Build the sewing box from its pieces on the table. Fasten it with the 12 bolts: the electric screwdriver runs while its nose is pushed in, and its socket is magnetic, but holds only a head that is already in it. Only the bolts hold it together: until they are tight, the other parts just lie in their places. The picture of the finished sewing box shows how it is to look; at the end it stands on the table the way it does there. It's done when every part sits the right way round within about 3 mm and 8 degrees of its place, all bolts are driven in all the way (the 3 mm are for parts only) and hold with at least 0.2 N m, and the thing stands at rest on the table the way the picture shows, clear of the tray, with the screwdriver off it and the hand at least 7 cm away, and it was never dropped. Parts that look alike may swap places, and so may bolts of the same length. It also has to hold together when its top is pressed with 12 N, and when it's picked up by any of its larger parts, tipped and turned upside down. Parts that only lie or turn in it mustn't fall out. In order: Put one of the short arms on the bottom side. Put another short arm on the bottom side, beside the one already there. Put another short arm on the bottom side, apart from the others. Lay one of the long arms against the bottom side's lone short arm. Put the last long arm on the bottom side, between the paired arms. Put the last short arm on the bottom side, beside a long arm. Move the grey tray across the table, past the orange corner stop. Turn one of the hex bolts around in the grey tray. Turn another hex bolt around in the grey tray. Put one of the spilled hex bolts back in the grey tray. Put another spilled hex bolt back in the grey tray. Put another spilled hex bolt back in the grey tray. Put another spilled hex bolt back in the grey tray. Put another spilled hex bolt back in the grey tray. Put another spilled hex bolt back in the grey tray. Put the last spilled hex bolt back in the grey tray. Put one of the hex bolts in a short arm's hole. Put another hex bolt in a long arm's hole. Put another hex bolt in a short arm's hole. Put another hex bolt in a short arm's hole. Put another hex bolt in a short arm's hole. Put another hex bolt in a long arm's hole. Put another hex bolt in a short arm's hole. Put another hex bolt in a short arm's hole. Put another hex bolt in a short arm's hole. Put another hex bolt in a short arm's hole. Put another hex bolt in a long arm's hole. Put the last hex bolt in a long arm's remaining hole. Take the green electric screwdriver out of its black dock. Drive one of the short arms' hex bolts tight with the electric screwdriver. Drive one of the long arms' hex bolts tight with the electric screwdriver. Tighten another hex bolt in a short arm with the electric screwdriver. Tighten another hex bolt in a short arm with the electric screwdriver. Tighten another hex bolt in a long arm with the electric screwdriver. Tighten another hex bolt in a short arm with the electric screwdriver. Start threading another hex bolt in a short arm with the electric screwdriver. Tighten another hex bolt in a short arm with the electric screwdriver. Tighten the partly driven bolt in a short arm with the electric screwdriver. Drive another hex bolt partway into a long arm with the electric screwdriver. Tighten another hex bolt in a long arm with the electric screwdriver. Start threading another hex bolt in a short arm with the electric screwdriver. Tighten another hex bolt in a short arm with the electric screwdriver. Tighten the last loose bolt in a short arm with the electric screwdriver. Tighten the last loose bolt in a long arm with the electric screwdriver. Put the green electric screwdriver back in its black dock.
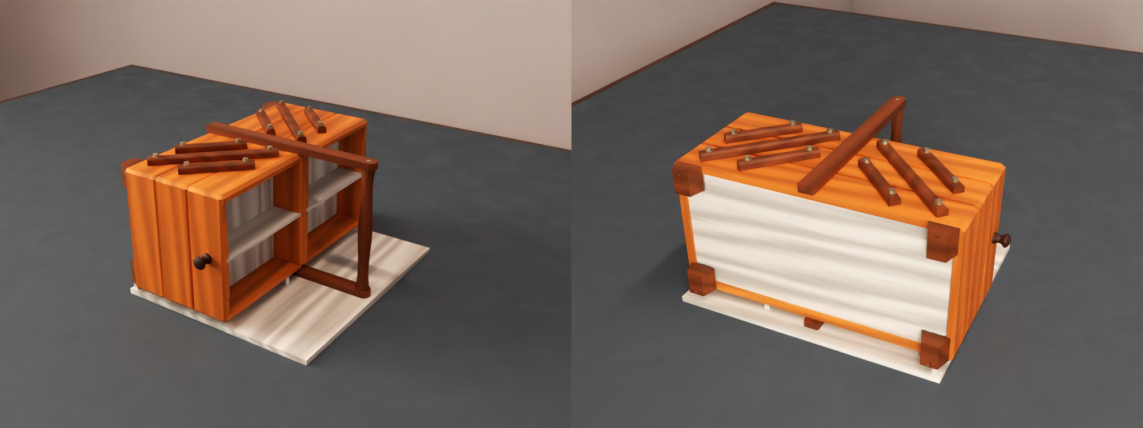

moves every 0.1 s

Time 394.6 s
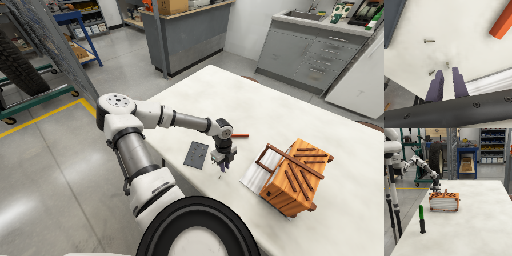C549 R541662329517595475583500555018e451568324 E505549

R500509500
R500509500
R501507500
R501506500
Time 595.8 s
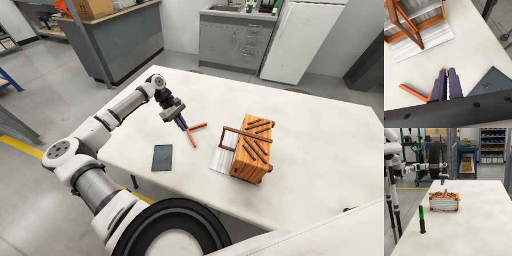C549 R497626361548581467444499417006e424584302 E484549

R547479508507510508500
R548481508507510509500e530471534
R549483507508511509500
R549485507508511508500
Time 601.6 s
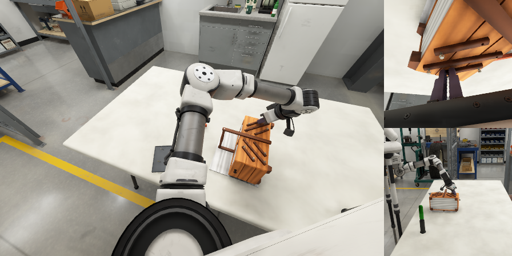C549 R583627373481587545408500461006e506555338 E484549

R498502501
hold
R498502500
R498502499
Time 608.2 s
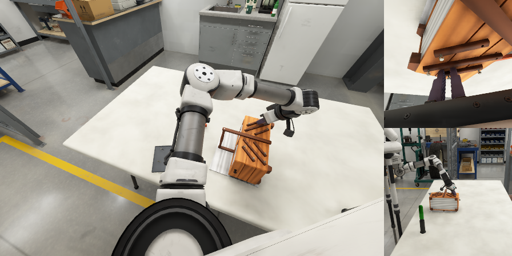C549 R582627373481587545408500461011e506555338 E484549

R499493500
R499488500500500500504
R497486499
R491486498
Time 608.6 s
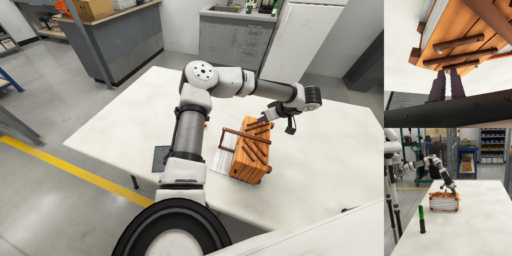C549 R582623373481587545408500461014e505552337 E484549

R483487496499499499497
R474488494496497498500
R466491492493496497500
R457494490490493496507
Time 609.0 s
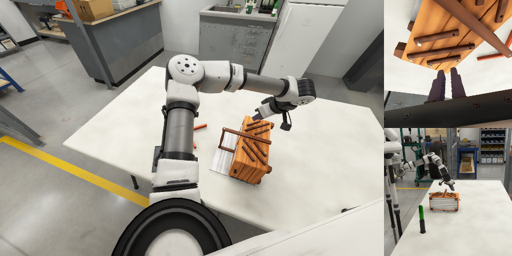C549 R572618370482590540409500458011e494549336 E484549

R451496489487491494500
R448498489486490493500
R447500489485489492500
R447501489485489491500
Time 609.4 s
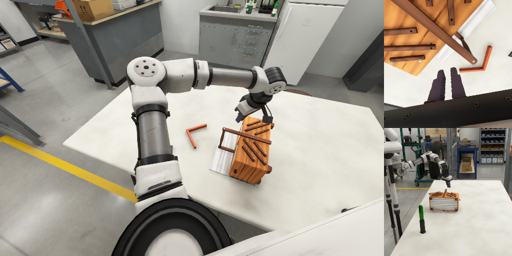C549 R551617366487597520416500446012e472549333 E484549

R447502488486489490500
R447503488486489490500
R448504488487489490500
R448506489487490489500
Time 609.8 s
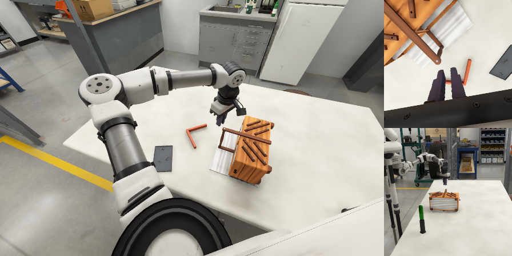C549 R530618361500600500425500433012e447555323 E484549

R448507489488490489500
R449508489488490489500
R449509489489490489500
R450511489490490488500
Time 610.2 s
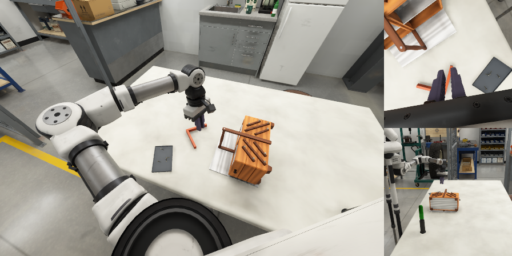C549 R508621356518597485436500423012e428565307 E484549

R451512489490490488500
R451514490490490488500
R451515491491490487500
R451517490492490487500
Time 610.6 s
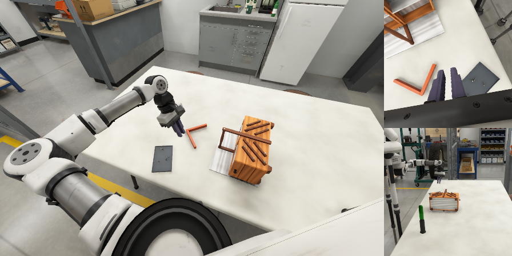C549 R488626352538590477447500415012e416577290 E484549

R453518490492490487500
R454520490493491487500
R455522491493491487500
R457524492494490486500
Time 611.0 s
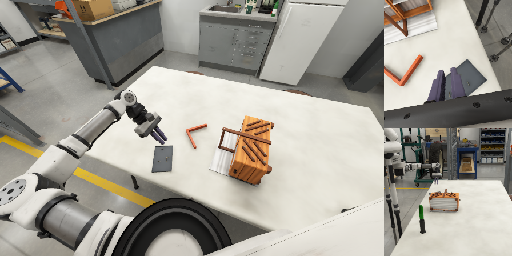C549 R469634347558578475460500409012e411589275 E484549

R461526493494491487500
R466528493495492489500
R472529494497494491500
R479529495498496494500
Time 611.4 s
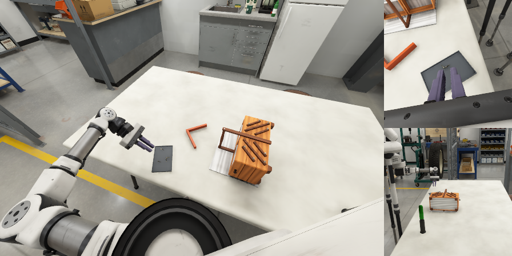C549 R454646345573565478471500404012e411600268 E484549

R485527497499497496500
R492522498499498498500
R496518499
R499512500
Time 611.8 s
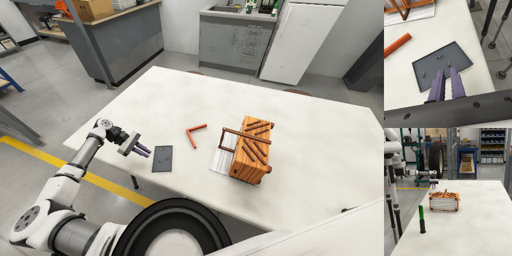C549 R450655344576561479474500404012e413605267 E484549

R500508500
R500504500
hold
hold
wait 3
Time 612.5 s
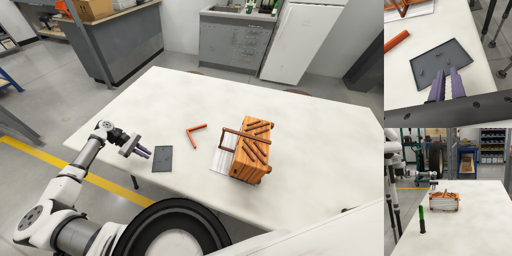C549 R450657344576562479474500404012e413606267 E484549

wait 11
R502501499
R504502498
R509504497500499500500
R513505496500498500500
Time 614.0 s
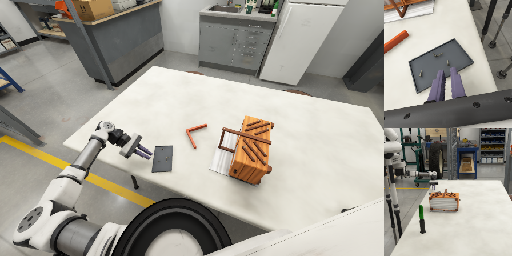C549 R452658343576562479474500403012e413607266 E484549

R516507496500498500500
R516508496500498500500
R514507496500498500500
R511506496
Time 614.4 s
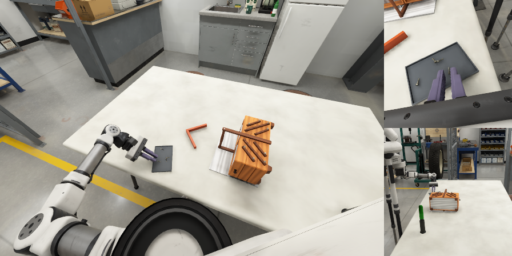C549 R458661341577562481477499403012e414610263 E484549

R507506498500499500500
R505506499
R503505499
R502504499
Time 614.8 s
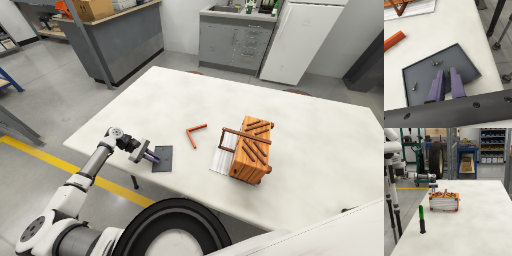C549 R461663340577562482478499403012e414611262 E484549

R501503500
hold
hold
R500501500500500500495
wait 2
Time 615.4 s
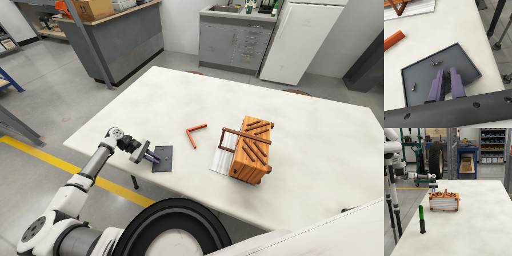C549 R461664340577561482478500403012e415612262 E484549

hold
R500501500500500500497
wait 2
R500501500500500500497
hold
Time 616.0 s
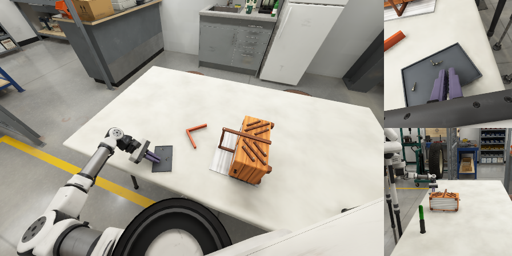C549 R461664341577561482478500403006e415612262 E484549

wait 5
R500500500
R500497500
R500492500
R500486500
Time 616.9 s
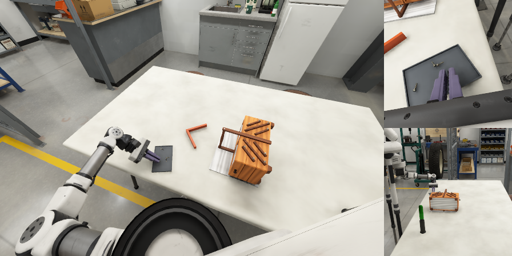C549 R461662340577561482478500403006e414611262 E484549

R502481500500498501500
R505476500500496502500
R508471500501493503500
R512468500501488504500
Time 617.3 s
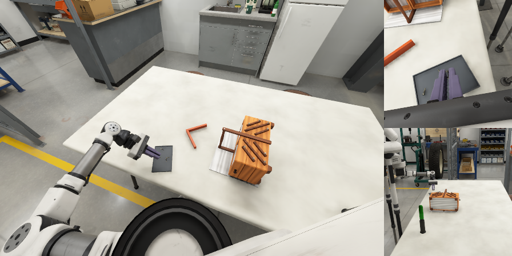C549 R463653340576563487483500401006e412607258 E484549

R515469501500484506500
R519471501500483507500
R522473502500482507500
R525475502500482507500
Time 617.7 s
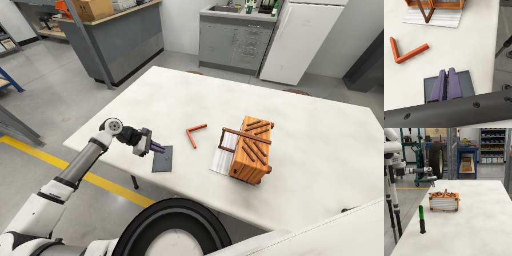C549 R472640341569572507510500401006e410600250 E484549

R526477502499482507500
R528479503498482507500
R529482504498482507500
R530484504498482507500
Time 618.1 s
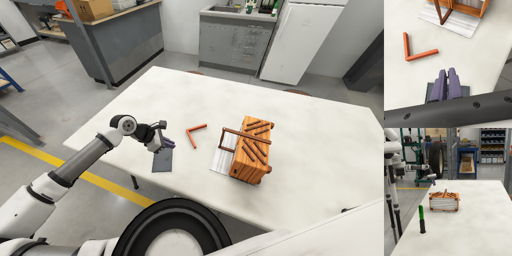C549 R483631343557579521535500406006e407589249 E484549

R530484504497482506500
R531484504497481506500
R532485504496481506500
R532485504496482506500
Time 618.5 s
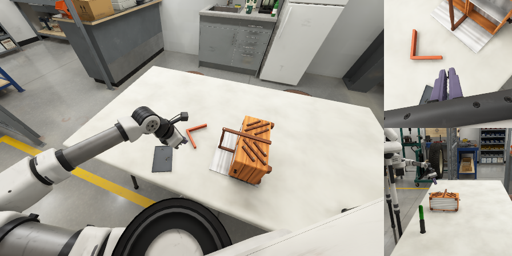C549 R496625344543585530558500419006e407572260 E484549

R532487504495482505500
R532488503495481505500
R532489503495481505500
R533490504495482505500
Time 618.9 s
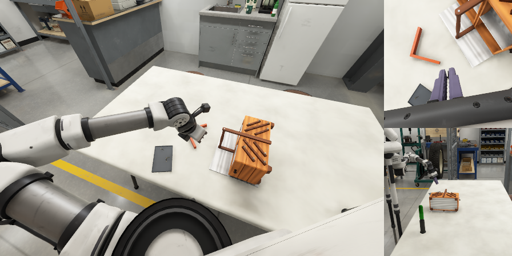C549 R509620346528590533577500437006e414556279 E484549

R534491505494482504500
R533492505493481504500e534484553
R533492504493481503500e535495551
R534493504493482503500
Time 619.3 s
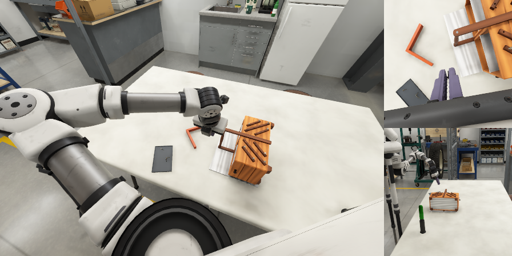C549 R523617348514594530591499459006e428549301 E484549

R534494504493482503500e541495543
R533494504493482503500e540505542
R533495504493482502500
R534496505493482501500
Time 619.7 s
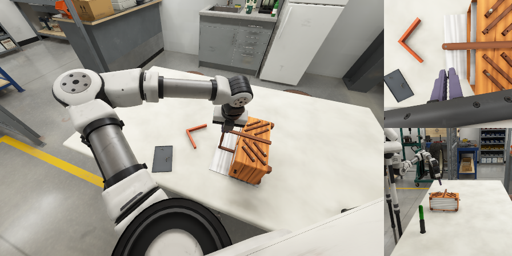C549 R537615349504597522599500484006e444549318 E484549

R534497506493482501500
R535498506493482500500
R535499506493482500500
R535499505492482499500
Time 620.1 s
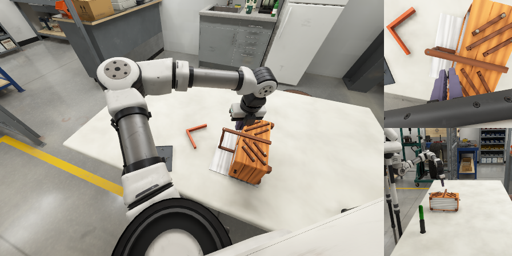C549 R552614352499599512600500510006e462547328 E484549

R535499504492482499500
R535501504493482498500
R534504505494484498500
R531506505496488498500
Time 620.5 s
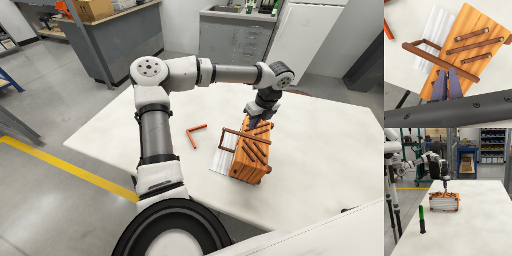C549 R566615354499600502594500534006e477549334 E484549

R527508505497492499500e525512508
R521509504499496499500
R515510503
R508507501
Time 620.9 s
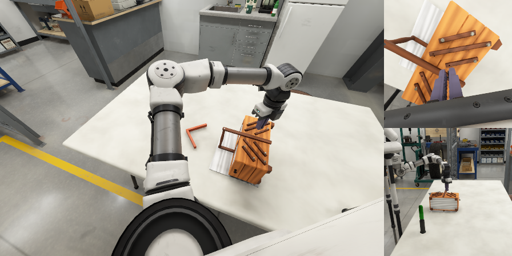C549 R573617355500600500592500538006e485552336 E484549

R503505500500499500500
hold
R500501500
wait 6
R500501500
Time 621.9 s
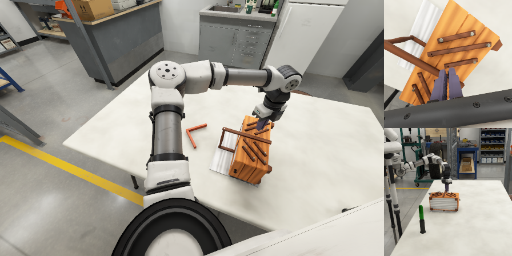C549 R574619355500600500592500539006e486553337 E484549

R500504500
R500508501
R499510501
R499509501
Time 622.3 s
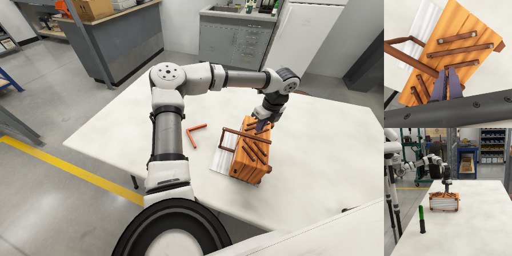C549 R574621355500600500592500539006e486554337 E484549

R500506500
R500505500
R500504500
R500503500498500499500
